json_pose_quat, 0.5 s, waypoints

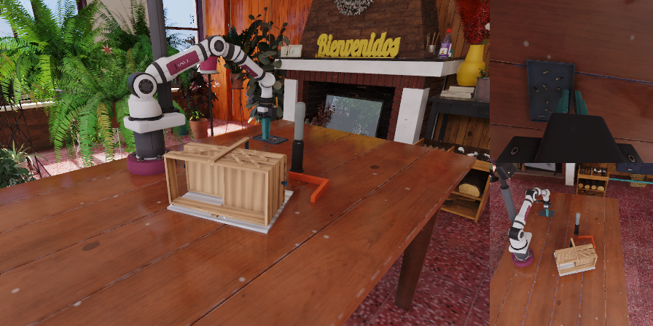R 94 514 29, 0 1 -100, 5 -100 -1, 11. Camera 954 -446 395, -67 65 -36, 69 72 -1
{"arm": {"position": [0.094, 0.514, 0.029], "rotation": [0.003, -1.000, -0.023, 0.000], "gripper": 0.011}}

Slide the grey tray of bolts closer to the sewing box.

{"arm": {"position": [0.093, 0.513, 0.015], "rotation": [0.000, -1.000, -0.024, 0.001]}}
